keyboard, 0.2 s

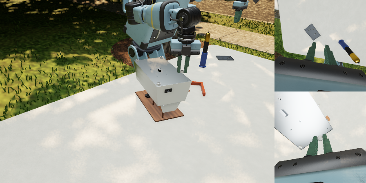R 191 379 832, 0 100 0, 100 0 -7, 16. L 666 324 1504, -1 100 0, -74 -1 -67, 25. Base. Camera 620, 1 51 86, 100 -1 0

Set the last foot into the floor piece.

R> x3 B 3 21 0.0
